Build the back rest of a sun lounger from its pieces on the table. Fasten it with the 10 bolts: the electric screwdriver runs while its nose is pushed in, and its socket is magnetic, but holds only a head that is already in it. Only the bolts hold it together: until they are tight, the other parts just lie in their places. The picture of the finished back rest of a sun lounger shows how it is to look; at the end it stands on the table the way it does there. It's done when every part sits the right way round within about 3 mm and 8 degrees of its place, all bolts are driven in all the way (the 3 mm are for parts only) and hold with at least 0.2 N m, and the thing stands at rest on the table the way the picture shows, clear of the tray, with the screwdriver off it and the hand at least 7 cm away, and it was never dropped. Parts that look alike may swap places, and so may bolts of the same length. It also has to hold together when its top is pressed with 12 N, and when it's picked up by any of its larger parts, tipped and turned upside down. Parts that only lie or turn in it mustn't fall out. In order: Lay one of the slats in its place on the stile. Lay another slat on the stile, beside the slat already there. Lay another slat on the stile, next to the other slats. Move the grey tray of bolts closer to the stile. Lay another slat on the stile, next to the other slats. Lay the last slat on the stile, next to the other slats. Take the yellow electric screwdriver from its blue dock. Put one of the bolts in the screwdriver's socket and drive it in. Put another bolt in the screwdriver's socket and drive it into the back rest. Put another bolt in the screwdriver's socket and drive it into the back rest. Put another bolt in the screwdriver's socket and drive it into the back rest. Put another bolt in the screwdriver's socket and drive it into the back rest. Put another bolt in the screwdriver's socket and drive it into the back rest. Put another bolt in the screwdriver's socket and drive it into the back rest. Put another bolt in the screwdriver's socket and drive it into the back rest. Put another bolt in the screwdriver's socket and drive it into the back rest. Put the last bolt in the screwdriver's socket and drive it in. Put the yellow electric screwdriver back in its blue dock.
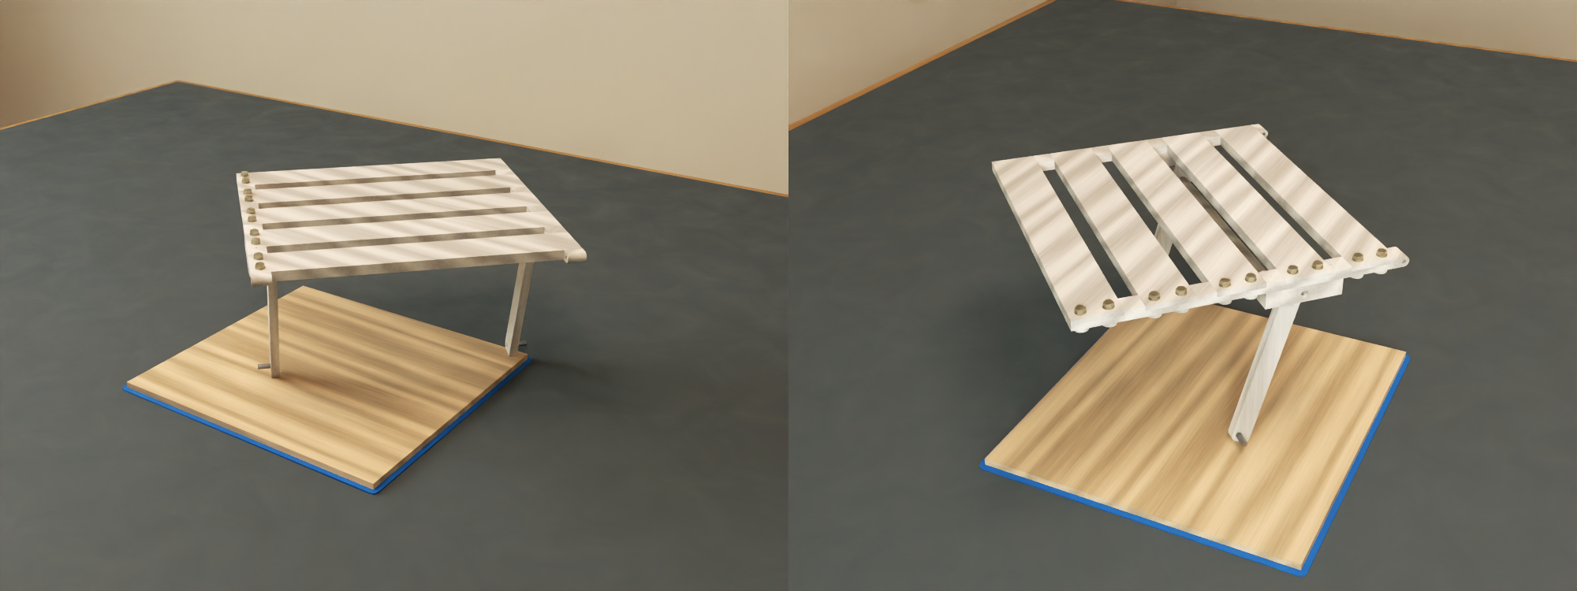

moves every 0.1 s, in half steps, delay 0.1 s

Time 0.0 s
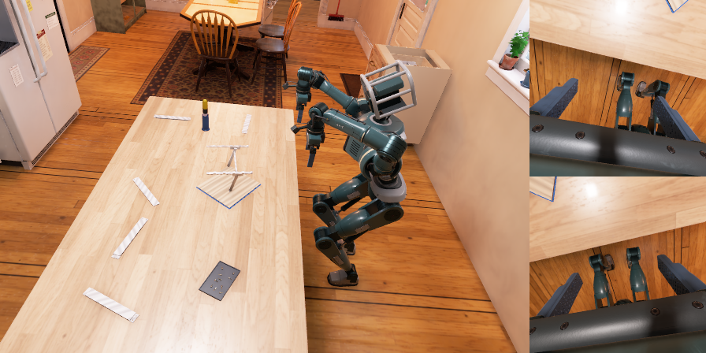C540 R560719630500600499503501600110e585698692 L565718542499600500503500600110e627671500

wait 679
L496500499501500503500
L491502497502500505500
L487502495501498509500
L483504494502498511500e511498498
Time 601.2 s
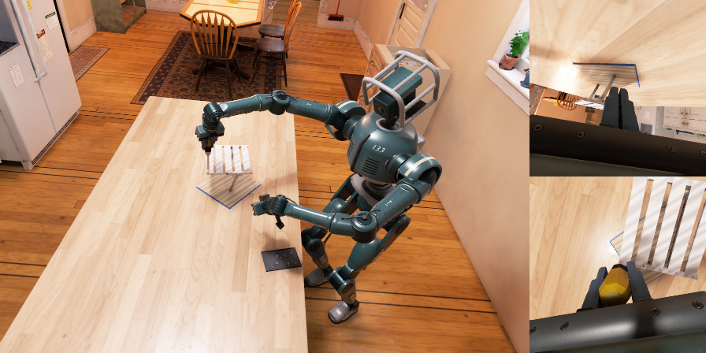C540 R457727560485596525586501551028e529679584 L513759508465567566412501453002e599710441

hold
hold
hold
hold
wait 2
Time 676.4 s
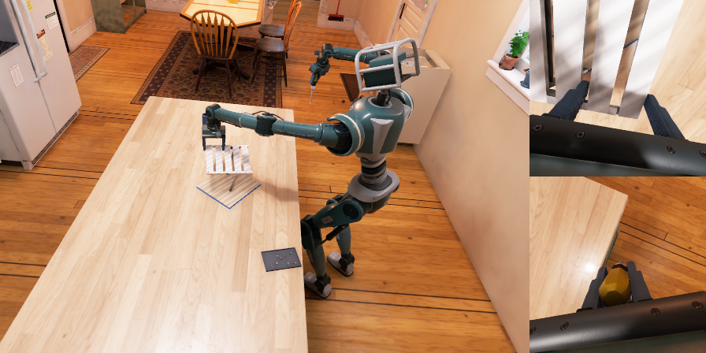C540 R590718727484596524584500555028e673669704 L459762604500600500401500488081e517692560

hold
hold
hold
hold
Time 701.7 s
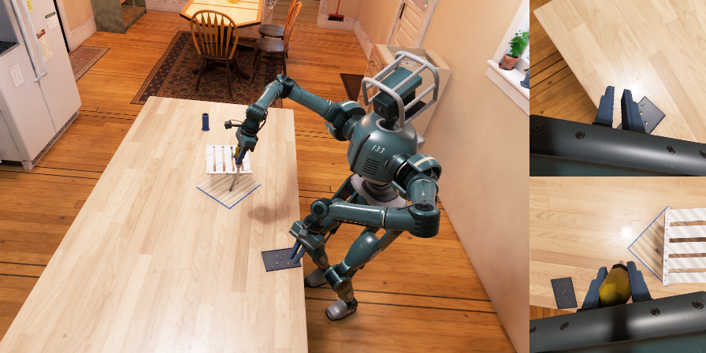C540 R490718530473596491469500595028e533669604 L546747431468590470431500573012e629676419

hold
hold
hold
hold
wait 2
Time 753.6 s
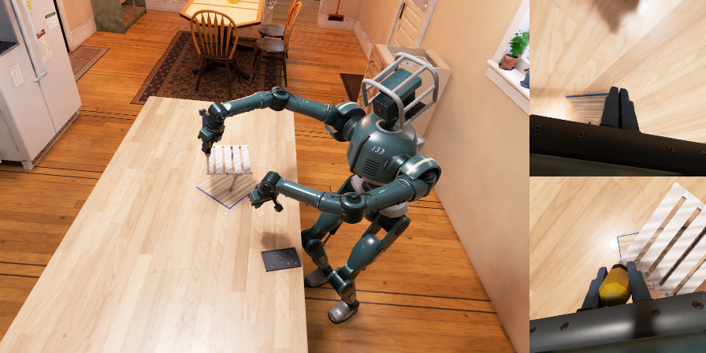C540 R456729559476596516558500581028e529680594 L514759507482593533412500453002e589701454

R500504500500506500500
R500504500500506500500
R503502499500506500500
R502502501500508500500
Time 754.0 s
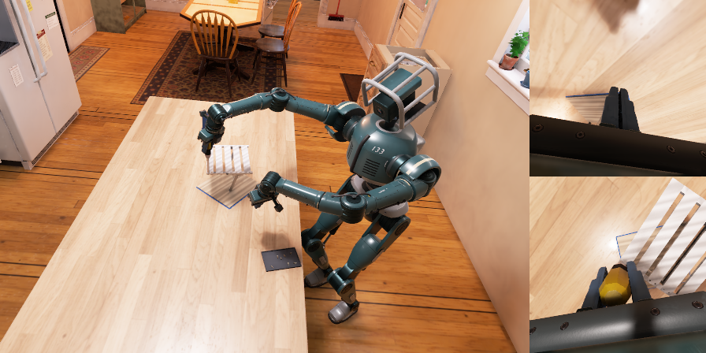C540 R456730559477596518562500578028e529680593 L514759507482593533412500453002e589701454

R502502501500508500500
hold
R500500500500502500500
hold
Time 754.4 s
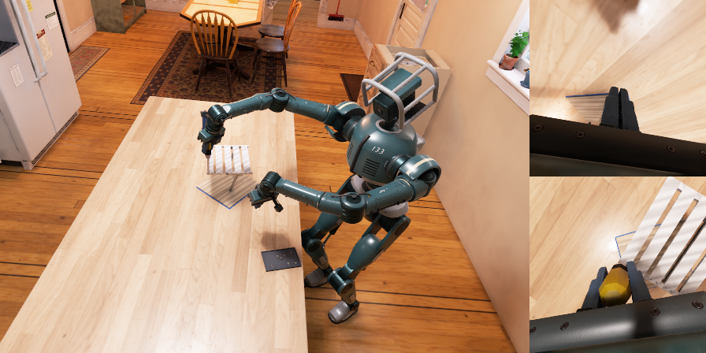C540 R456730559477596519565501576028e529680592 L514759507482593533412500453002e589701454

hold
hold
hold
hold
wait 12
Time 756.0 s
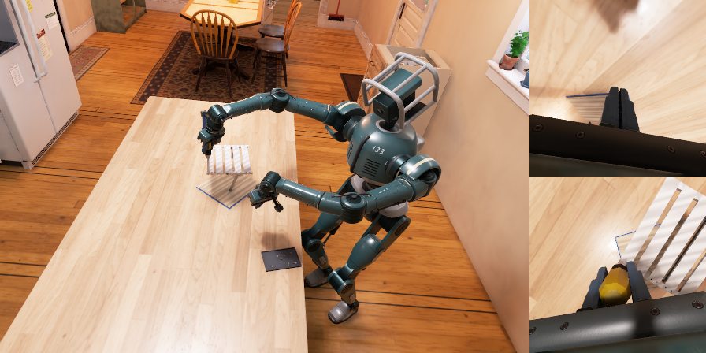C540 R456730559477596519566501576028e529680592 L514759507482593533412500453002e589701454

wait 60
R500502500
R500504500
R500508500
R500510500
R500510500
hold
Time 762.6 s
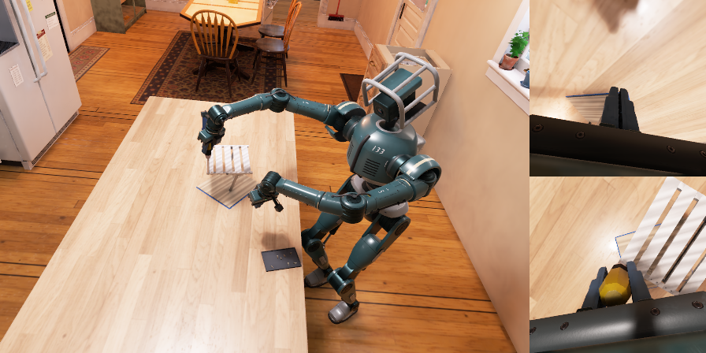C540 R456731559477596519566501576028e529681592 L514759507482593533412500453002e589701454

R499510502
hold
hold
R500508500
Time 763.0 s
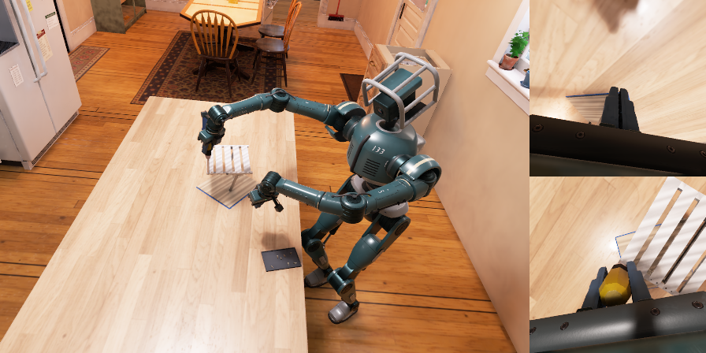C540 R456731559477596519565501576028e529681593 L514759507482593533412500453002e589701454

hold
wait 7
R499508502498500499500
R502506511489500500500
R505506521480500503500
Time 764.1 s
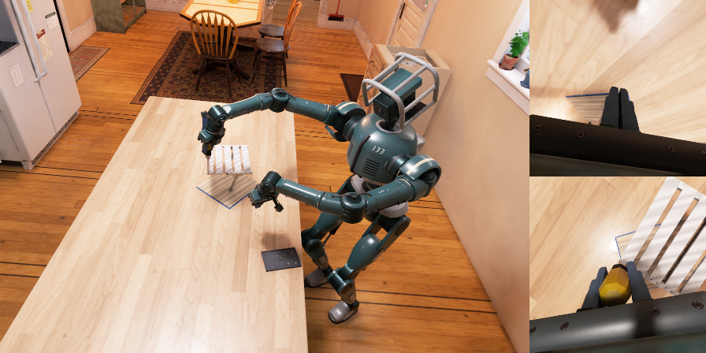C540 R456731560477596518566502576028e529681595 L514759507482593533412500453002e589701454

R506506530471500504500
R507508534466500505500
R507510534464500506500
R507512534466500507500
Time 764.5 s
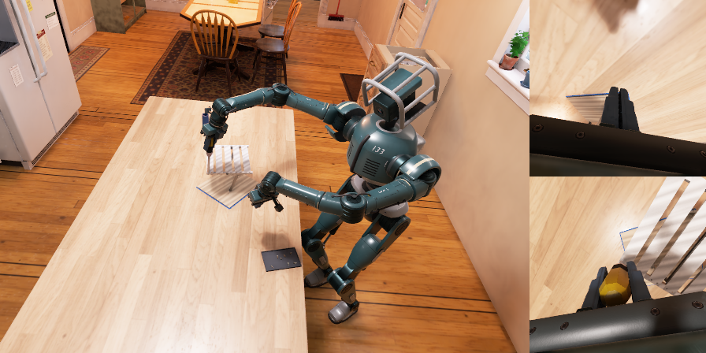C540 R457732567473596496565522573028e533683615 L514759507482593533412500453002e589701454

R507512532468500507500
R508510531470500506500
R505496521484500503500
R503482514
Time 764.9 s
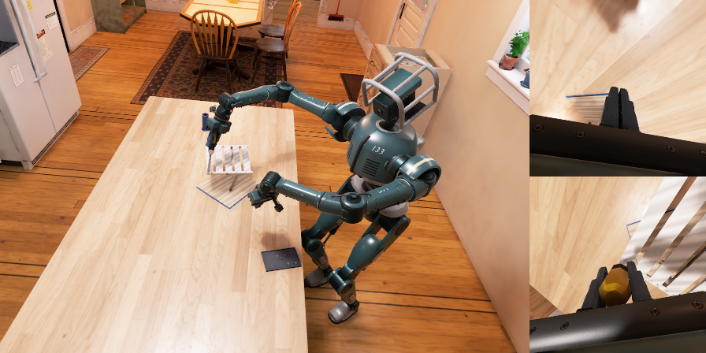C540 R459734573468591475564540566028e538687628 L514759507482593533412500453002e589701453

R503474510
R502478511
R502486507
hold
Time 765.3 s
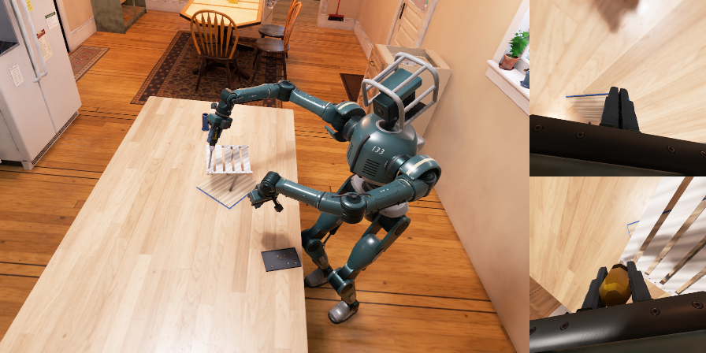C540 R459730575468591474564541565028e539687630 L514759507482593533412500453002e589701453

R501498498499500502500
R500498500
hold
hold
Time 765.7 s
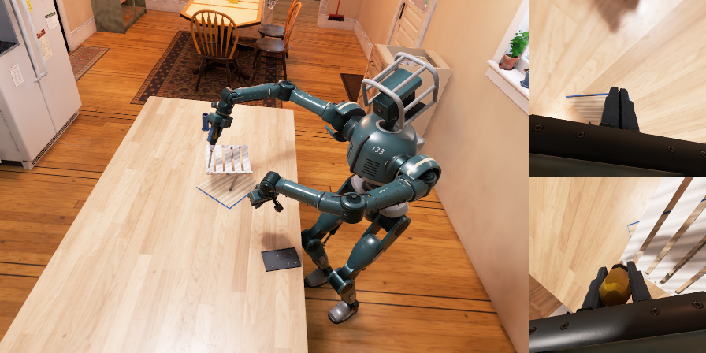C540 R459729576468591473563542565028e540687630 L514759507482593533412500453002e589701454

hold
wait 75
R505488498500496500500
R510476495501492498500
R523460485501486498500
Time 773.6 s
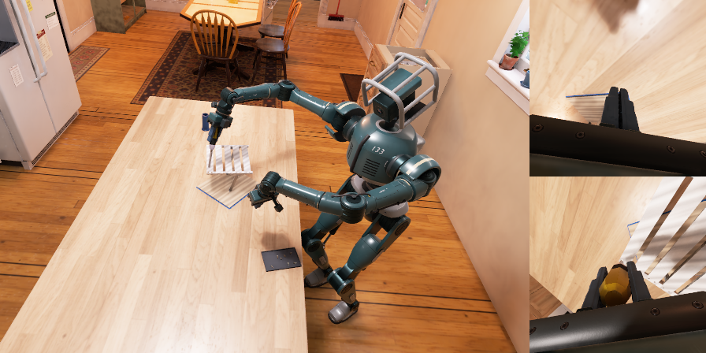C540 R460728575469591473562541567028e540686630 L514759507482593533412500453002e589701454

R537450469499480497500
R552454451499476497500
R559464436499474497500
R562478429499474497500e498484493
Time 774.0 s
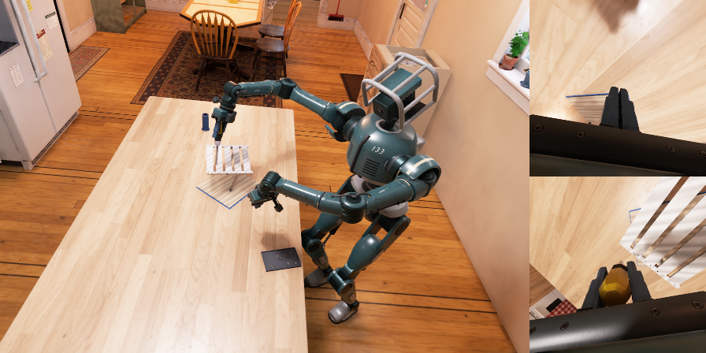C540 R469719567475591468552540576028e540684630 L514759507482593533412500453002e589701454

R563486427499474497500
R564494423499476497500
R562502422498476499500
R561508420496476499500
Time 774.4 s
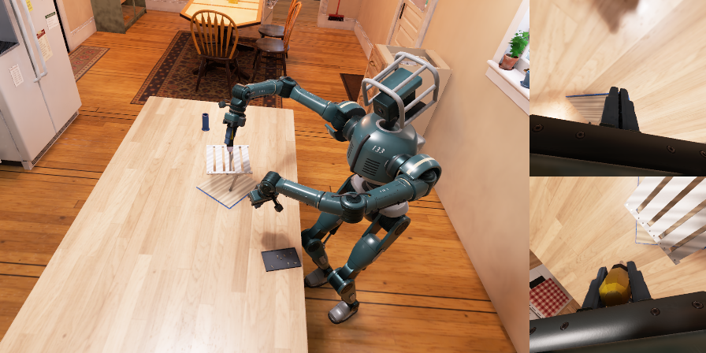C540 R483716551482592464537540584028e538682627 L514759507482593533412500453002e589701454

R560514422496476499500
R559524424496476499500e486498474
R556532429496476499500
R545536440496478501500
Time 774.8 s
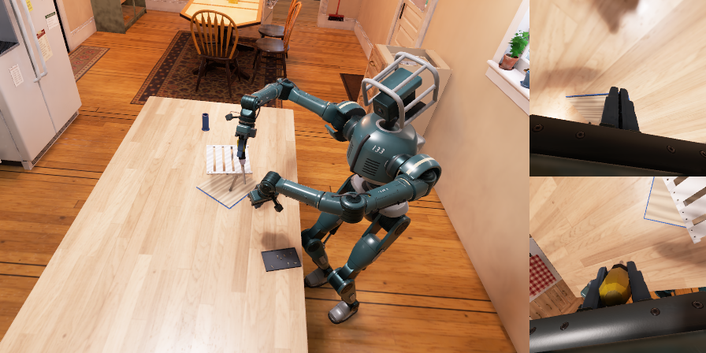C540 R494720536489591460523542588028e536682623 L514759507482593533412500453002e589701454

R534538453496482501500
R519530471498488499500
R509518486
R504508495
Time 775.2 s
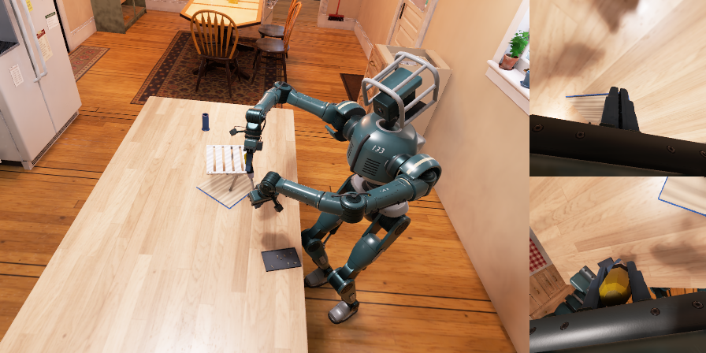C540 R502728526495590457511544589028e534684618 L514759507482593533412500453002e589701454

hold
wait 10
R500498500
hold
hold
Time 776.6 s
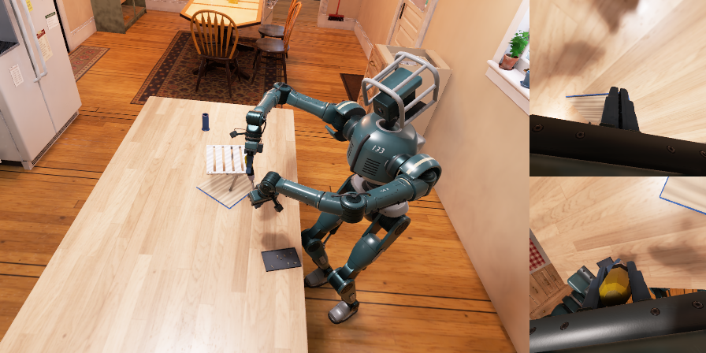C540 R503729525495590457511544589028e533685618 L514759507482593533412500453002e589701454

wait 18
L500498500501502498500
L499494504501504498500
L500492506503504499500
L499490504
L497490501500502500500
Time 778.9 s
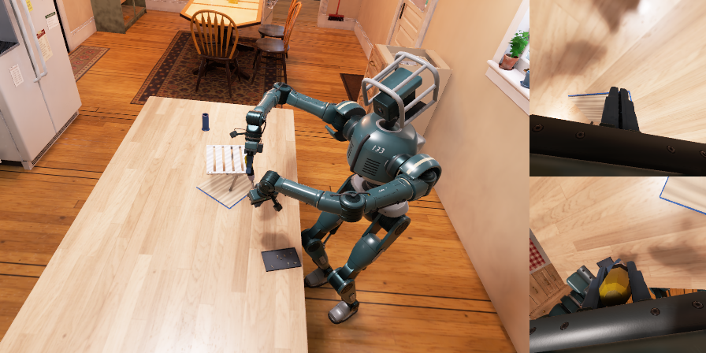C540 R503729525495590457511544589028e533685618 L514758508484592535411501455002e589701455

L499492504
L499494504499496502500
L499494504499490504500
L499494504497486508500
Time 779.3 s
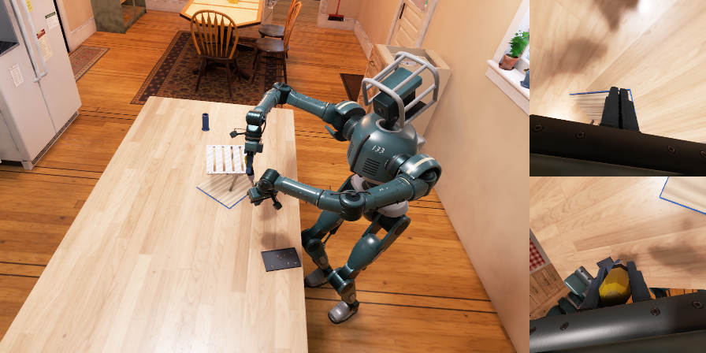C540 R503729525495590457511544589028e533685618 L513757508484592534411501455002e589700455

L501494504496482511500
L501494503497484509500
hold
hold
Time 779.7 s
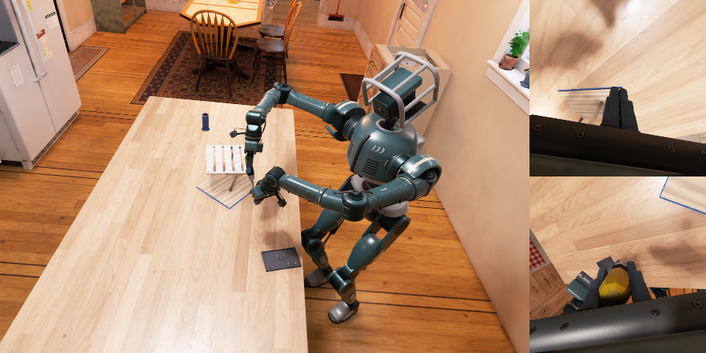C540 R503729525495590456511544589028e534685618 L513756509474592529417494444000e590697452

hold
hold
hold
hold
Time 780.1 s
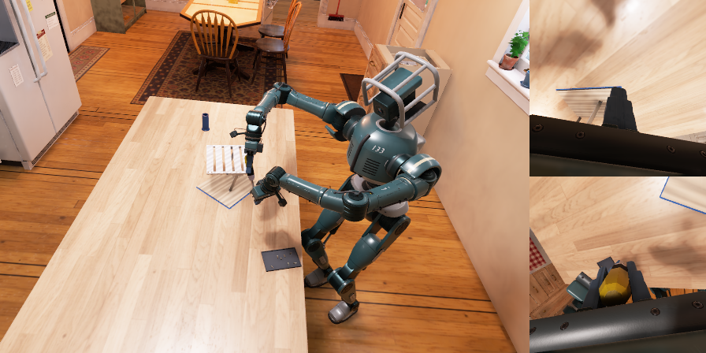C540 R503729525495590456511544589027e534685618 L513756509474592529417494444000e590697452

hold
hold
L500500500
hold
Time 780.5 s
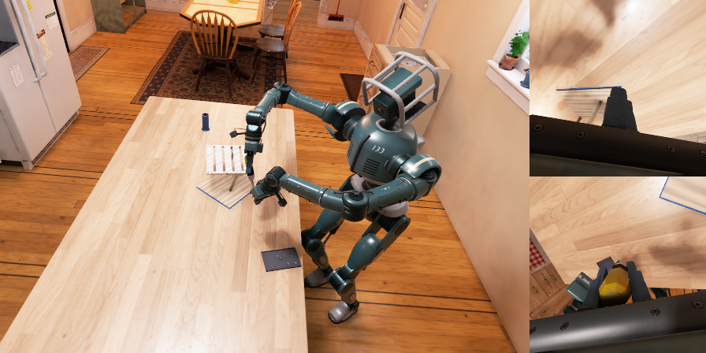C540 R503729525495590457511544589027e534685618 L513756509474592529417494444000e590697452

hold
hold
hold
hold
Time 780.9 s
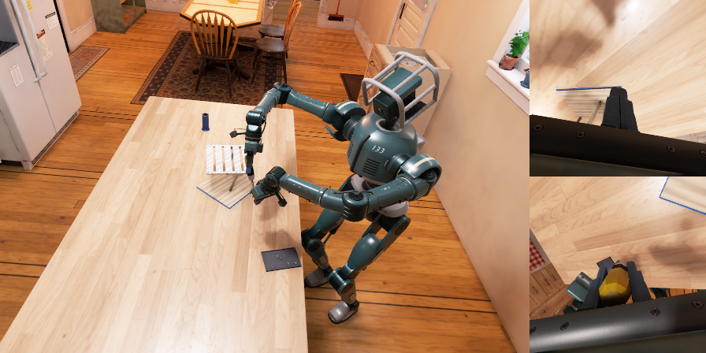C540 R503729525495590457511544589028e533685618 L513756509474592529417494444000e590697452

hold
hold
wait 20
L501502498
L501506496
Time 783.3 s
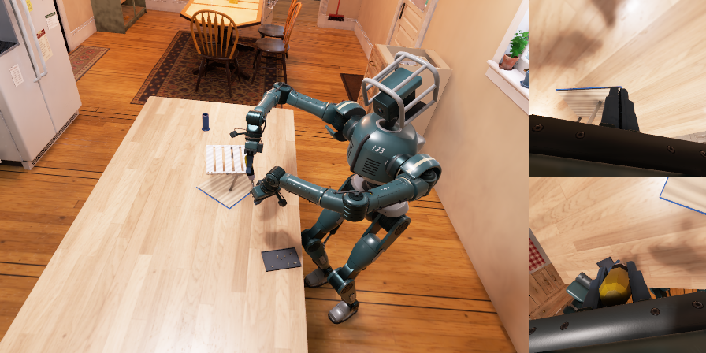C540 R503729525495590457511544589028e533685618 L513756509474592529417494444002e590697452

L503510492
L505514491
hold
hold
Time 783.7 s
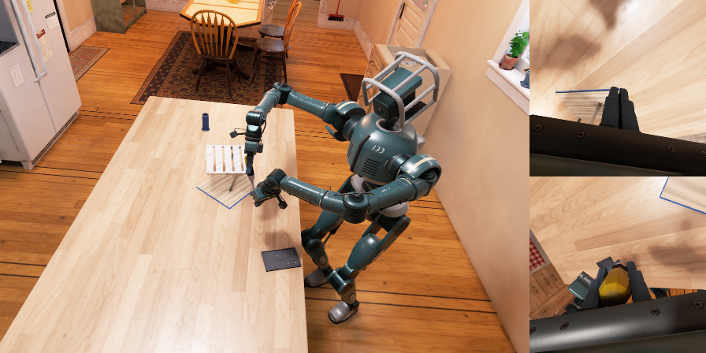C540 R503729525495590457511544589028e533685618 L514758508474592529417494444002e591698451

hold
hold
hold
L500500500
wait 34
L497496501505514493500
L497490503509528486500
L498490506508522490500
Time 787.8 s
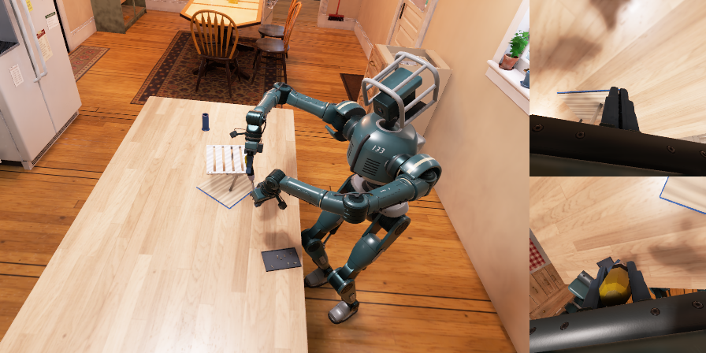C540 R503729525495590457511544589028e533685618 L514757508479592533413498450002e589700453

L499492504
L499496502499496502500
L499494504498488506500
R500500500 L501496504497484509500
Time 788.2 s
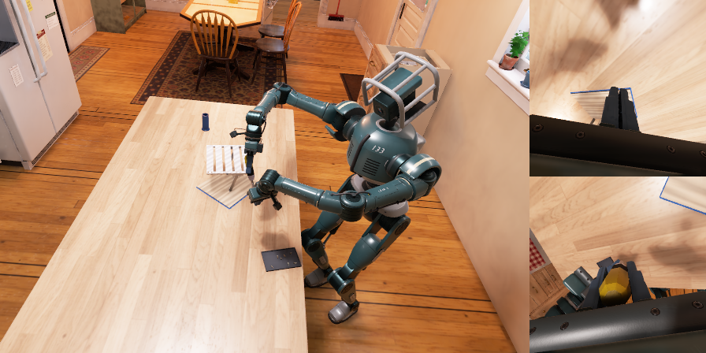C540 R503729525495590457511544589028e534685618 L513756508482592535411501454002e589700454

L501496504496482511500
L502496501497488508500
hold
L500498500500498500500
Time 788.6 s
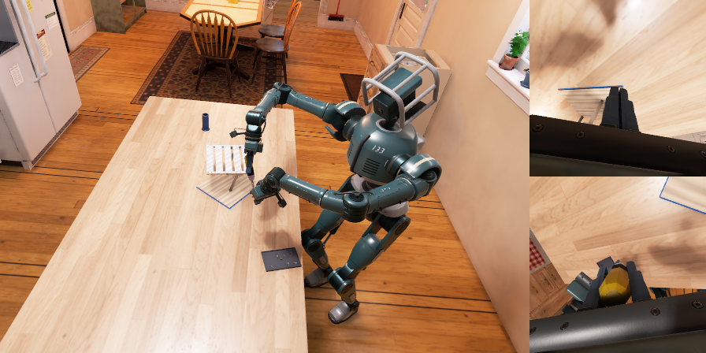C540 R503729525495590456511544589028e534685618 L513756509474591531417494445000e591698451

hold
hold
hold
hold
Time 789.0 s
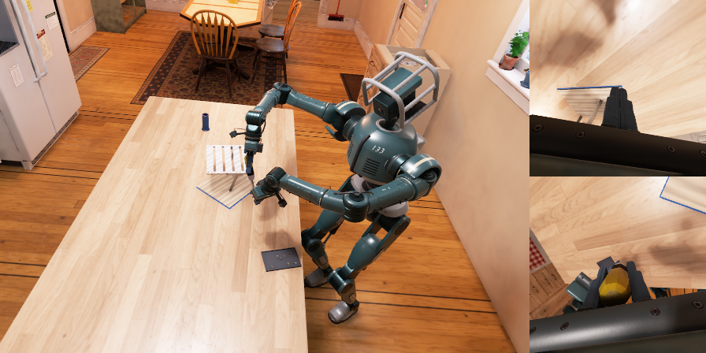C540 R503729525495590456511544589027e533685618 L513756509474592530417495444000e590698451

hold
hold
hold
hold
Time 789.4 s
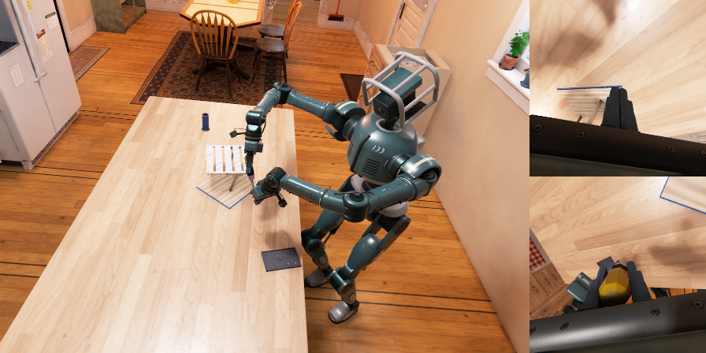C540 R503729525495590456511544589028e534685618 L513756509474592530417494444000e590698451

hold
hold
hold
hold
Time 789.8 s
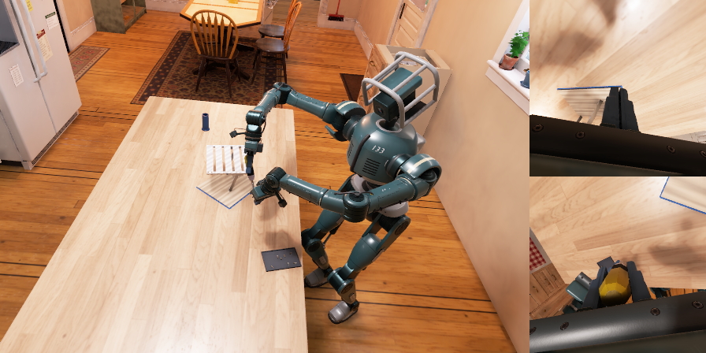C540 R503729525495590456511544589028e534685618 L513756509474592530417494444001e590698451

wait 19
L499500502500500500514
L499500502500500500510
hold
hold
hold
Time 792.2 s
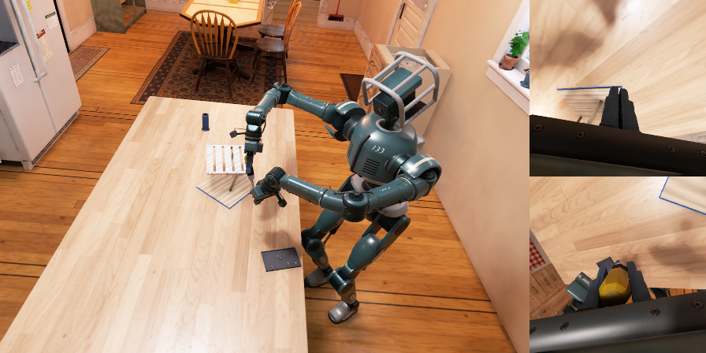C540 R503729525495590457511544589028e533685618 L513756509474592530417494444002e590698452

hold
hold
L503504497
L504510495
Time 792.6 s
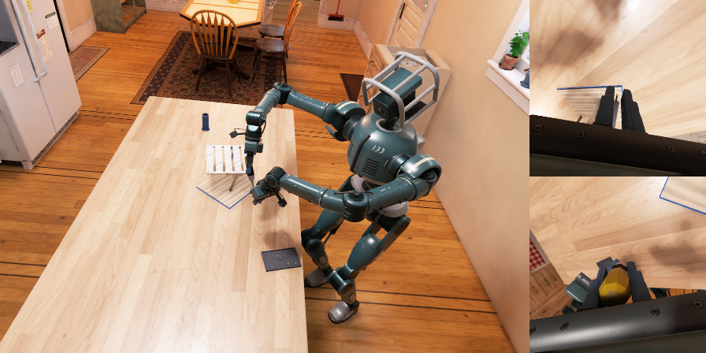C540 R503729525495590457511544589028e533685618 L513756509474592530417494444012e590698451

L503514492
L503516491
L505514493
L504510495
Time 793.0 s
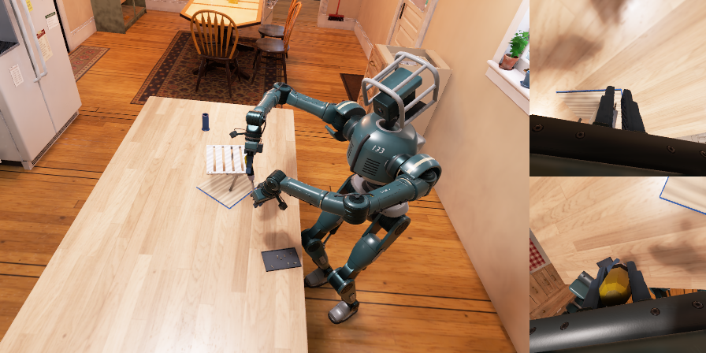C540 R503729525495590457511544589028e533685618 L514759507474592530417494444012e591699450

L501504496
L501502498
hold
hold
hold
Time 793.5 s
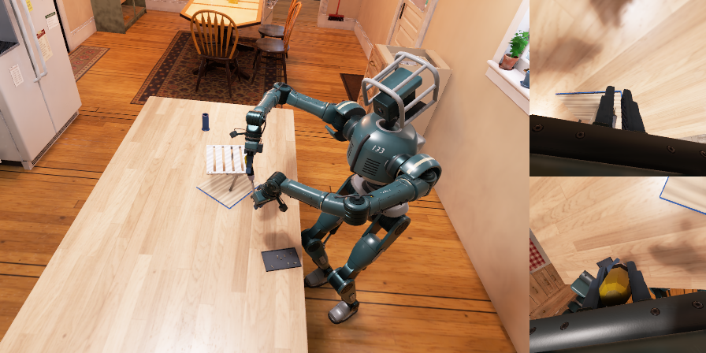C540 R503729525495590457511544589028e533685618 L514760507474592530417494444012e591700450

hold
hold
hold
hold
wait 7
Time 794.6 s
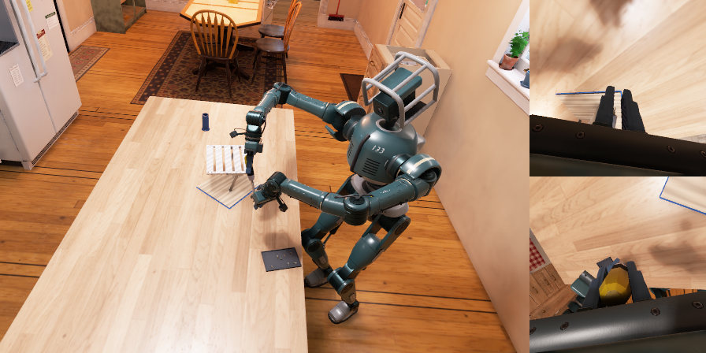C540 R503729525495590457511544589028e533685618 L514760507474592530417494444012e591700450

hold
hold
hold
hold
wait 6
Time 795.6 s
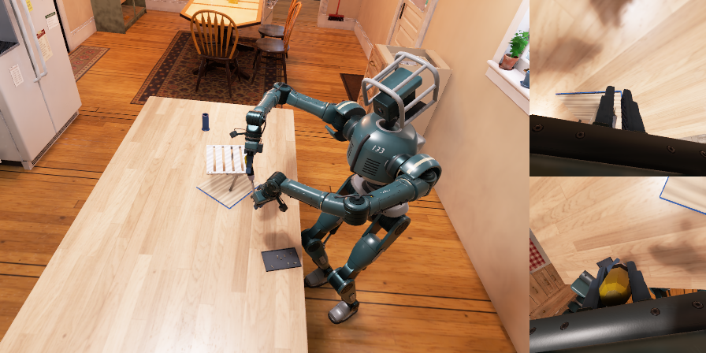C540 R503729525495590457511544589028e533685618 L514760507474592530417494444012e591700450

hold
hold
hold
hold
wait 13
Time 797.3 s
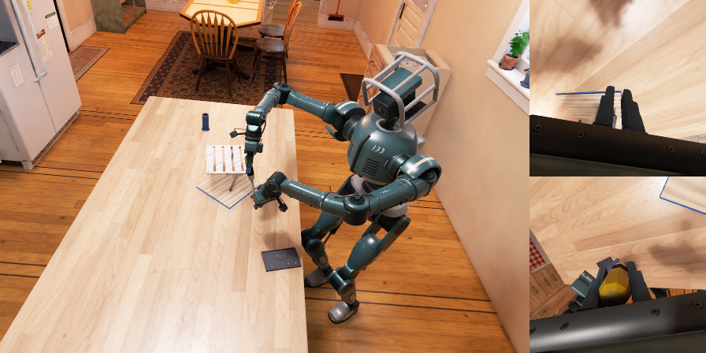C540 R503729525495590457511544589028e533685618 L514760507474592530417494444012e591700450

hold
hold
hold
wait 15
R499494502 L501504498501496498500
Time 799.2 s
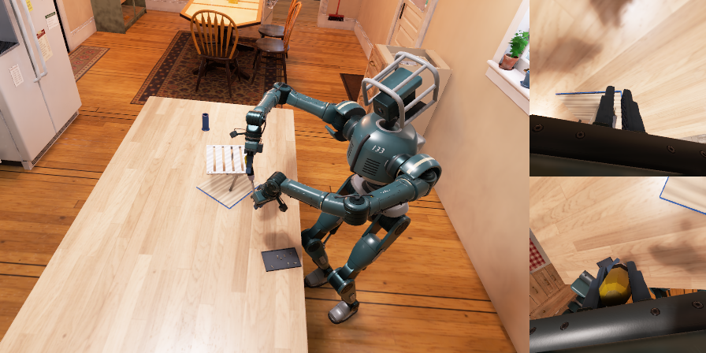C540 R503729525495590457511544589028e533685618 L514760507474592530417494444012e591700450

R498490506 L504508495502488494500
R491480512502500501500 L509516488504472489500
R487472519505500504500 L514522479506454483503
R479466529509500505500 L518524474508442477500
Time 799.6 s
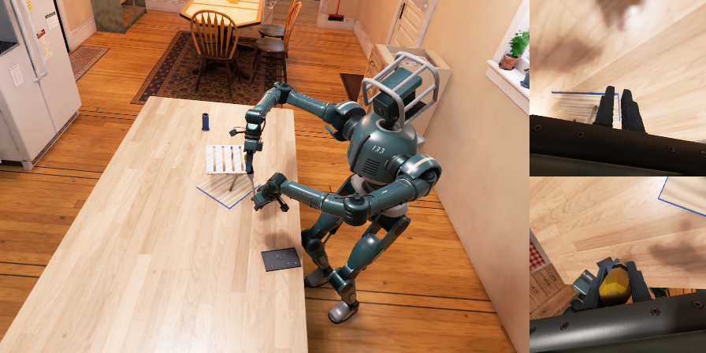C540 R502727526495590457511543590028e534684618 L515762506475592529424499436012e592700449

R469464538514500507500 L523522472509436476496
R458466545516500510500 L526522469507432475500
R453472549517500511500e505478498 L527520465507430475500
R448480549517502511500 L529518466506430477500
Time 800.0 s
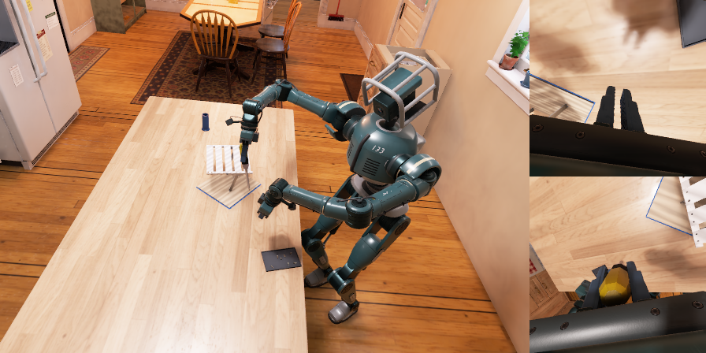C540 R495720534490593466509535593028e534681618 L520767500479595524463514408010e593700446

R446484549517502511500 L530518464506430479500
R446488551517500511500 L530516464505430481500e513488481
R443492552518500509500e499492491 L532516465503430480500
R444500550518500509500 L532516465503430480500e512492483
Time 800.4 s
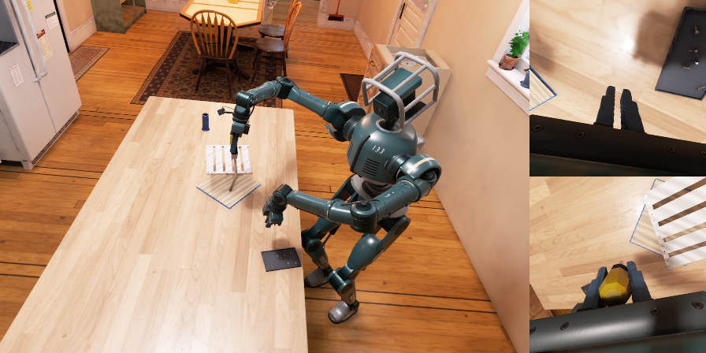C540 R483716545482596479507523597028e535676617 L526771492483597518518521404010e597699442

R444508550518500509500 L533520463503428480500
R450512544517500511500 L529514466502428484500
R458528540520500509500 L535520468500426483500
R469530527516500508500 L529516468499428485500
